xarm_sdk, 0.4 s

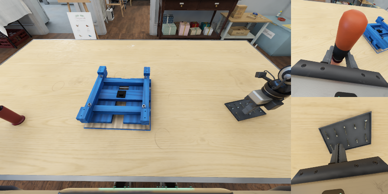R 372 -445 32, 0 0 -100, 18 -98 0, 2. L 344 560 121, 75 -43 -50, -50 -87 0, 36. Base. Head 0 52. Camera 115 0 458, 61 0 -79, 0 -100 0
right.set_servo_cartesian([371.7, -445.4, 32.0, -179.8, 0.0, 10.3])
right.set_gripper_position(13)
left.set_servo_cartesian([344.2, 559.7, 121.0, 179.6, -59.8, -29.6])
left.set_gripper_position(280)
base.move(0.0, 0.0, 0.0)
head.move(0.1, 52.1)

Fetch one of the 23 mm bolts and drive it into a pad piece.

right.set_servo_cartesian([378.6, -427.6, 44.3, -175.9, -1.1, 14.1])
right.set_gripper_position(0)
left.set_servo_cartesian([344.1, 559.9, 145.3, 179.7, -59.9, -29.6])
left.set_gripper_position(203)
